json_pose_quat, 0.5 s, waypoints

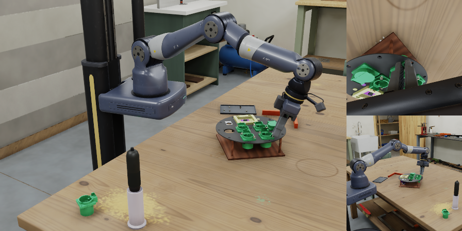R 621 -224 90, -33 -7 -94, 19 -98 0, 6. Base. Camera 808 -1482 652, -37 85 -38, 92 39 -2
{"arm": {"position": [0.621, -0.224, 0.090], "rotation": [0.018, 0.980, 0.095, -0.172], "gripper": 0.006}, "base": [0.000, 0.000, 0.000]}

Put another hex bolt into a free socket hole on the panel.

{"arm": {"position": [0.621, -0.223, 0.085], "gripper": 0.003}}
